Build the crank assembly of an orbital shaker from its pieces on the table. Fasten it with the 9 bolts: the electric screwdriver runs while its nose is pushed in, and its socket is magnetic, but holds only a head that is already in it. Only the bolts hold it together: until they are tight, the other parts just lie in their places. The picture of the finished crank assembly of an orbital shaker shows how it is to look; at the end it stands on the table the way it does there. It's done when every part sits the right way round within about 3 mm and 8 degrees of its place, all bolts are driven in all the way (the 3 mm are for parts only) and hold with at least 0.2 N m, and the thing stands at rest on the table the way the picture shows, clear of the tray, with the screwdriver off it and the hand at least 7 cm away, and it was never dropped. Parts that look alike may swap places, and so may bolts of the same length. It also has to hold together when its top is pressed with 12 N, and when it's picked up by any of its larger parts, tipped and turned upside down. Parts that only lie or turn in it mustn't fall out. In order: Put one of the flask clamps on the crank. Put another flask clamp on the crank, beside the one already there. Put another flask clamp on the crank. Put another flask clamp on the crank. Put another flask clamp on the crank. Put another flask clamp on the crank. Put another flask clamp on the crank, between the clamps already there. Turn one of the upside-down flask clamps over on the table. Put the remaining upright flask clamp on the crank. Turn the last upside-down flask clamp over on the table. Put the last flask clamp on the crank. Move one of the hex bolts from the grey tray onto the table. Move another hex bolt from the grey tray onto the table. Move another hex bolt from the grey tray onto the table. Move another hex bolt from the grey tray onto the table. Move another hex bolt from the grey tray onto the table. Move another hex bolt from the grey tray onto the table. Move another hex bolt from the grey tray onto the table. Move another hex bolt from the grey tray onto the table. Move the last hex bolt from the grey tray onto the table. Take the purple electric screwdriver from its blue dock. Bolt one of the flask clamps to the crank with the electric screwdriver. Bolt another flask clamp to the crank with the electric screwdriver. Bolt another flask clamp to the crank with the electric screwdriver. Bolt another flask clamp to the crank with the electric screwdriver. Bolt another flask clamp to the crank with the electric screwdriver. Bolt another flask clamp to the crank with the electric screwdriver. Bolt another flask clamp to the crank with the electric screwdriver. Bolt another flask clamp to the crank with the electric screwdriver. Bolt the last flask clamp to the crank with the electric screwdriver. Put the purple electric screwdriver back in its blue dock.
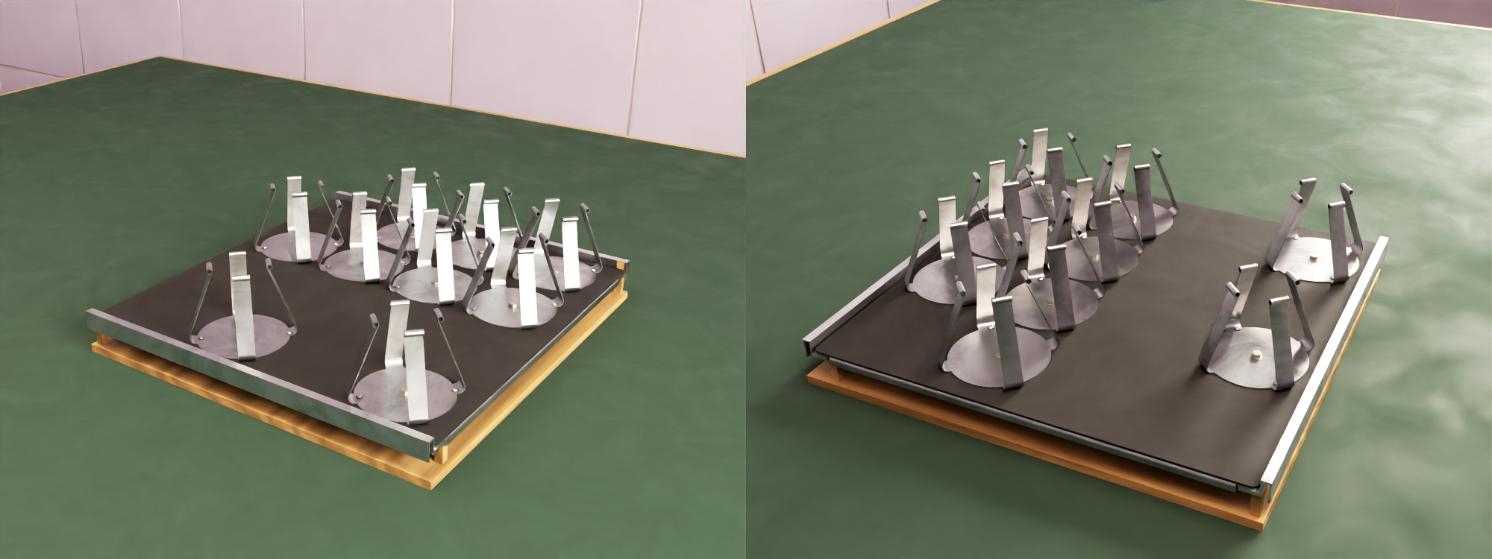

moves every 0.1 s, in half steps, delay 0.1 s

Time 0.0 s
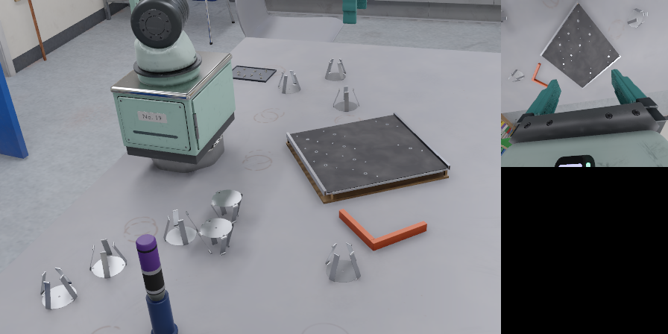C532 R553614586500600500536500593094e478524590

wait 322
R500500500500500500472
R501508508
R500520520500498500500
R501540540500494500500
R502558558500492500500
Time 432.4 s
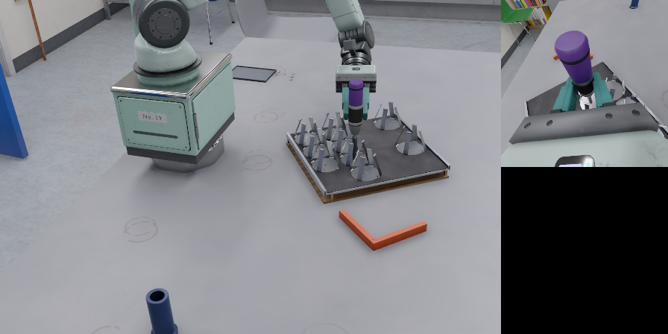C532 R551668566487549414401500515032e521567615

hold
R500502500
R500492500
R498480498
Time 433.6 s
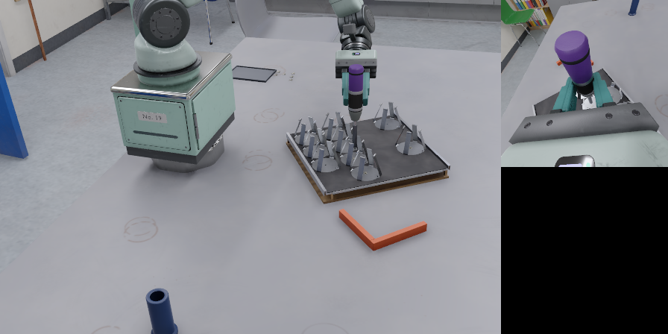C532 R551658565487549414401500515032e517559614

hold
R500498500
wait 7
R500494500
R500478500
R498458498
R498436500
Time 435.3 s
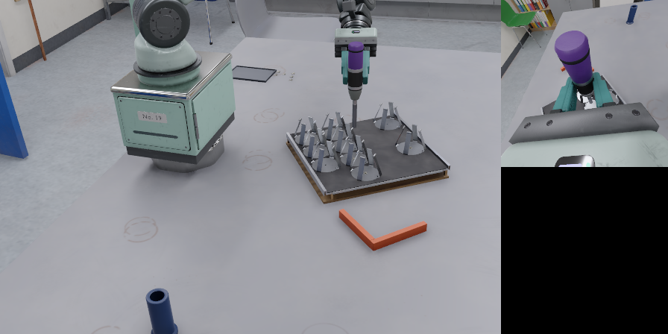C532 R551643565488550414401500514032e509548612

R505506566516480499500
R507524590522472498500
R508534602526470500500
R506538610526468502500
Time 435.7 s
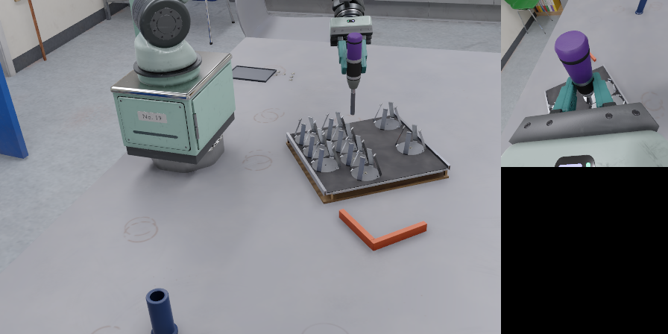C532 R552645579501561420400500499032e503543615

R506540610526468504500
R506542608526468504500
R506542610529468506500
R505540612527468508500
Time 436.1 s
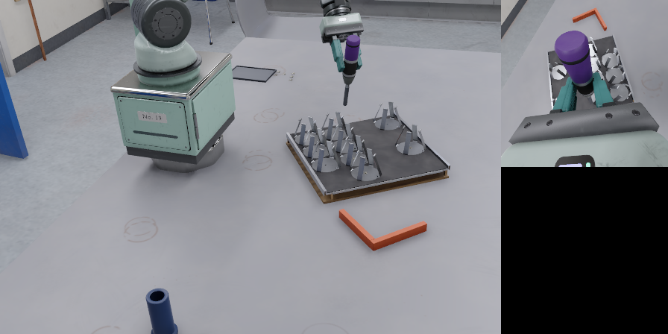C532 R553653602516574435403500476032e502543618

R505538614527468508500
R503538614525468510500
R503536614525468512500
R502536608525468512500
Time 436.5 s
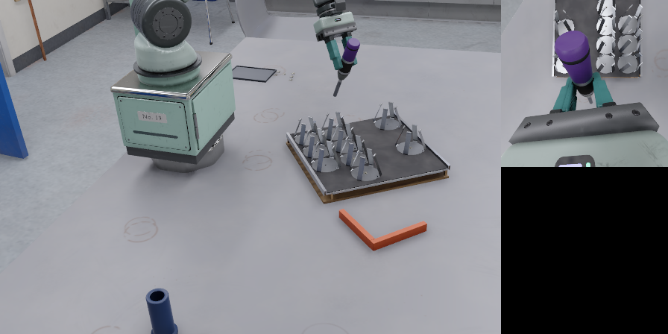C532 R553661625522586454411499455032e503546621

R500536608525468514500
R500536608523468516500
R498536608521468516500
R497536611521468518500
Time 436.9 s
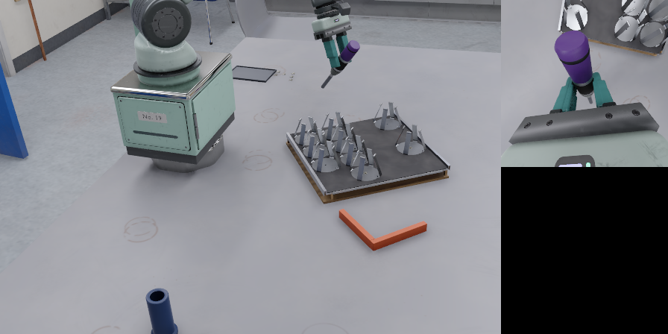C532 R553668645522594472422499438032e507550622

R494534607519468519500
R494536609518468521500
R494536607518468521500
R496536607516468521500
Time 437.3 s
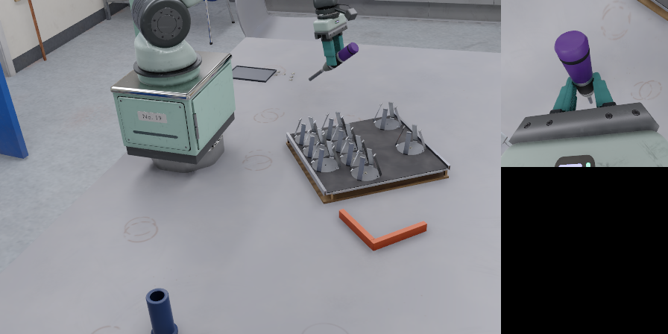C532 R552677670511599491440499420032e517564624

R494536603514470521500
R494538581511476517500
R496536554509484511500
R498534530505490508500
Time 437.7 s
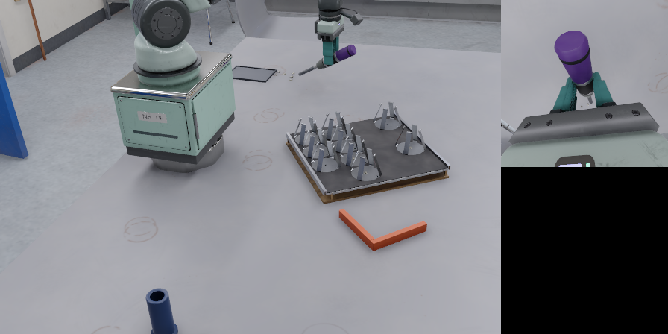C532 R551683687499600500456500410032e522577628

R499526514
R500516504
hold
hold
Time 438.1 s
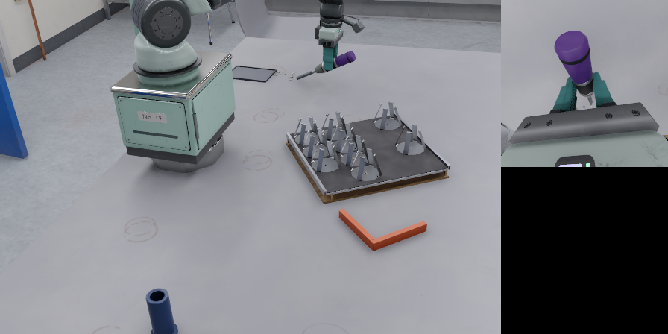C532 R551689691496600502460500408032e523584630

hold
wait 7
R500502502502500502500
R500510502505500508500
R500518500507500513500
